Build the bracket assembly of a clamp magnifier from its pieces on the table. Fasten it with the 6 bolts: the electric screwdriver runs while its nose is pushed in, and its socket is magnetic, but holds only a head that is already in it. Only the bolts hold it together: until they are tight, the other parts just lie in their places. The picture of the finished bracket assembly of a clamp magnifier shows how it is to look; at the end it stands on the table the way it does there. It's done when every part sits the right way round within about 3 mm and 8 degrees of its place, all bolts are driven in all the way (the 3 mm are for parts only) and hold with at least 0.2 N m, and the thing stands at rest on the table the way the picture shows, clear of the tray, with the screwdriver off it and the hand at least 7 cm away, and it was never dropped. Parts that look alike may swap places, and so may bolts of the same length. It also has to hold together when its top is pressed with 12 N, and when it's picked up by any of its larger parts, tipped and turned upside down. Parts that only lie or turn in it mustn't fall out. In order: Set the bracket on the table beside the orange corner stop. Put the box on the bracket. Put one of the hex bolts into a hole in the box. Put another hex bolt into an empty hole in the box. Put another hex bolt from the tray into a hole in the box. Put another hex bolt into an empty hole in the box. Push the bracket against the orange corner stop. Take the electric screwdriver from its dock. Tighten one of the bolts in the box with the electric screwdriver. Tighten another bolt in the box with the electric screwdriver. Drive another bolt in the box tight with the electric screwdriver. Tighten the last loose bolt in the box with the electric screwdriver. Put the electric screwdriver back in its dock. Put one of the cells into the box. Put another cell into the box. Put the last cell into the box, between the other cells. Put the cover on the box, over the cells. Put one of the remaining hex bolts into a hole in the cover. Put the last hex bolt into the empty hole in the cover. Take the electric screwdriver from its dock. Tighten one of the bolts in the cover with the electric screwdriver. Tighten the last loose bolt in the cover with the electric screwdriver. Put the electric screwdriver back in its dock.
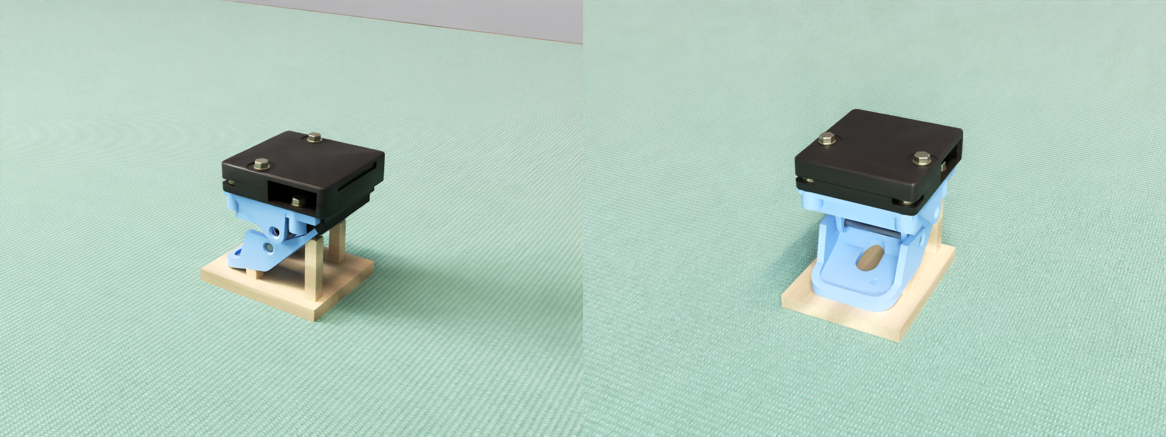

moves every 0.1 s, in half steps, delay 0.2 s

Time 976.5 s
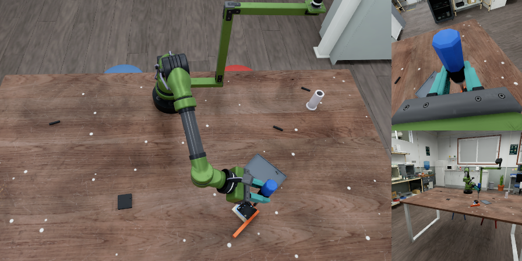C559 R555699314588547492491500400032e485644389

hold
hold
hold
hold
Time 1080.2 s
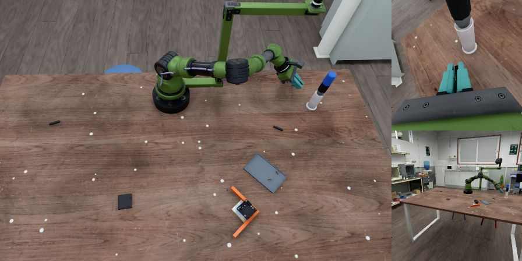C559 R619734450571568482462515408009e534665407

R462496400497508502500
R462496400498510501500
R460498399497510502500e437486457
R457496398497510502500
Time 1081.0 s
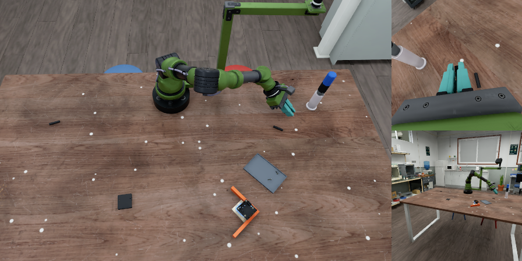C559 R601731408567567470452509413009e507656388

R450496411498510501500e433490482
R449496409496510500500
R450496411496508500500
R449496412497508502500e435498490
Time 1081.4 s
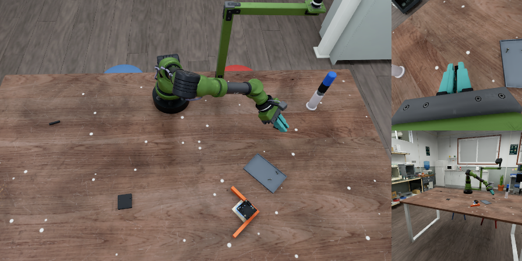C559 R590731389565567465446508416009e492654382

R447496413498508501500
R448496415497508499500
R448496415496510500500
R445496414496510500500
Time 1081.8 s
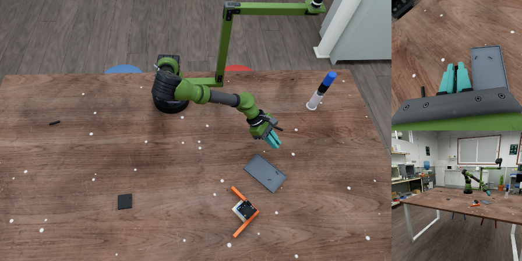C559 R579730369563566459442506419009e478653380

R443496415497508499500e446502502
R442496413497508499500
R442496413496510500500
R439496415497510502500e460504506
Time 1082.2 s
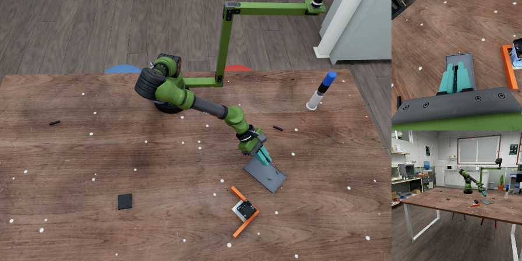C559 R567729351560565454437504423009e466652381

R434496415497510502500
R435496420497508499500
R436494426497508499500
R436496430496510500500
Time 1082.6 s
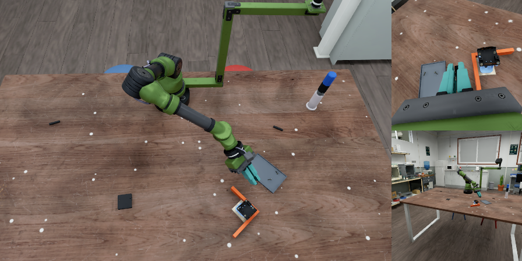C559 R553728332556564448431501427009e457653382

R446496443496508500500
R463498463
R480498481500502500500
hold
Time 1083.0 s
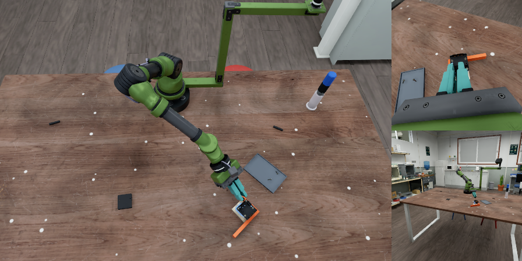C559 R540727319554562443427500431009e451653384

R499500498
hold
hold
hold
hold
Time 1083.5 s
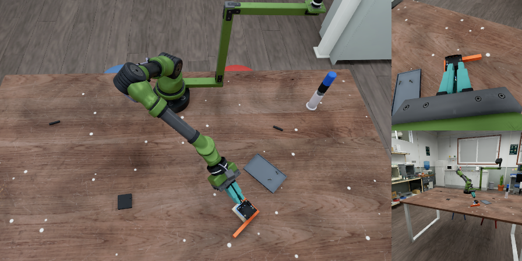C559 R539727317553563443427500432009e451652385

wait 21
R503500496
R507502492
R517508481499502498500
R527512471499504498500
R531514469
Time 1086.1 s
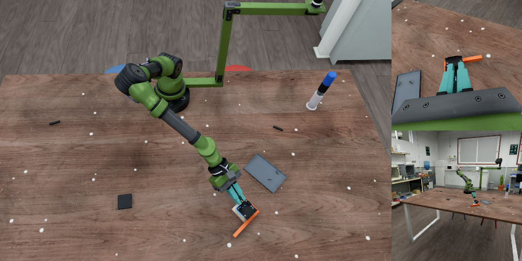C559 R540727316553562443427500432009e452652384

R528516473499504498500
R521520479
R512520489
R504518495
